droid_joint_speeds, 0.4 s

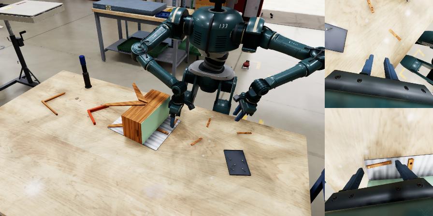R joints 74 20 -106 93 -107 73 -14, 415 -61 38, 0 -5 -100, 100 3 0, 90. L joints 83 72 -106 120 -88 59 -18, 350 246 124, -3 -31 -95, -88 -44 18, 30. Torso joints 425. Base. Camera 1321 270 860, -72 -33 -61, -42 91 1

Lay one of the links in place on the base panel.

[-0.07, -0.02, -0.03, -0.08, -0.05, -0.07, -0.02, 0.18, 0.00, 0.00, 0.00, 0.00, 0.00, 0.00, 0.00, 0.73, 0.000, 0.000, 0.000, 0.000]
